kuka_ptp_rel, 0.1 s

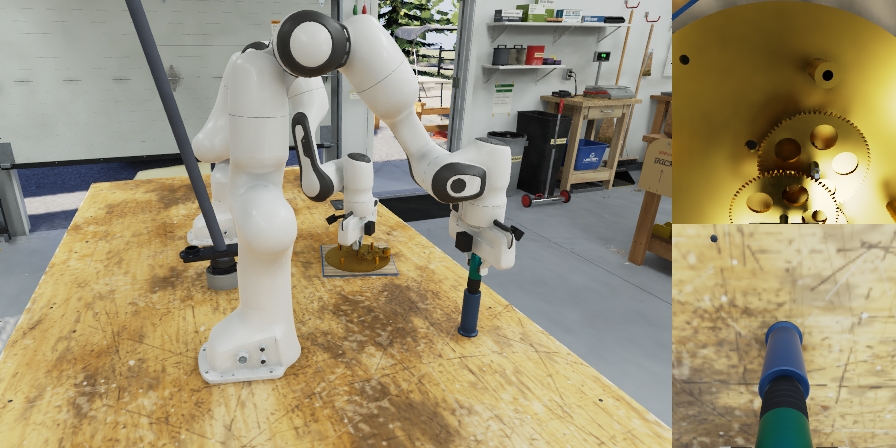R joints 1 2 -10 142 0 36 -9, 531 -432 179, 0 0 -100, -1 -100 0, 30. L joints 40 22 3 138 -7 20 -177, 416 21 55, 1 2 -100, 73 68 2, 3. Camera -75 -1236 654, 29 88 -37, 95 -32 0

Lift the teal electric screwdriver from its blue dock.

R: GRIP(0.9)
L: PTP_REL {A1 -0.09, A2 -0.02, A3 0.18, A4 0.17, A5 0.28, A6 -0.43, A7 0.26}
L: GRIP(0.0)
